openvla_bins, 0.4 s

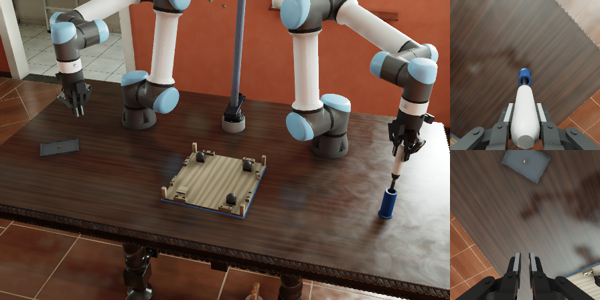R -512 -144 1631, -1 83 56, 70 -39 60, 11. L 546 6 1451, 0 83 56, 45 50 -74, 29. Camera 1075, 1 -83 -56

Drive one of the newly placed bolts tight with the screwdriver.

128 128 128 128 128 128 33 115 76 95 128 128 128 1
